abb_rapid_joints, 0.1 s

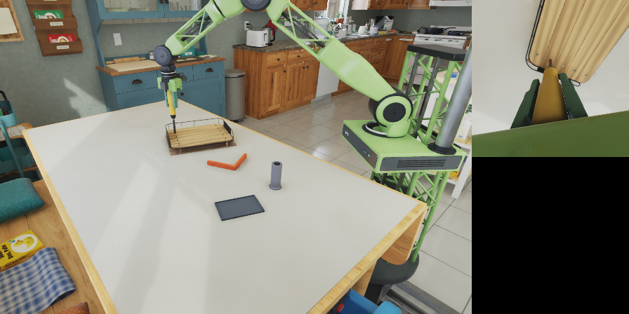R joints 14 50 76 0 54 113, 986 -234 175, 0 -1 -100, -81 59 -1, 34. Torso joints 618. Base. Camera 730 1107 600, -3 -88 -47, -100 4 -1
MoveAbsJ [14.1,49.8,76.1,0.0,54.2,112.8], vmax, fine, tool0;
g_MoveTo 34.4;
Set_torso [618.0];
Set_base [0.0,0.0,0.0];

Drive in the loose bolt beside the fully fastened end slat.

MoveAbsJ [14.1,50.1,76.3,0.0,53.7,112.8], vmax, fine, tool0;
g_MoveTo 0.4;
